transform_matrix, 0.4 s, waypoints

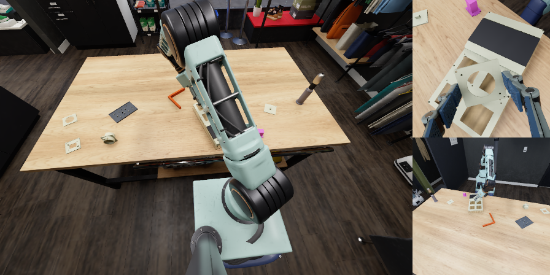R 517 80 900, -26 -52 -81, -90 44 1, 73. Base. Camera -13 128 1426, 50 -5 -87, -9 -100 0
matrix: -0.352 -0.900 -0.257 0.517 -0.734 0.436 -0.521 0.080 0.581 0.006 -0.814 0.900; gripper: 0.073
base: 0.000 0.000 0.000

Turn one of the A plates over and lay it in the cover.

matrix: -0.727 -0.651 -0.218 0.514 -0.624 0.759 -0.187 0.036 0.287 0.000 -0.958 0.889; gripper: 0.070
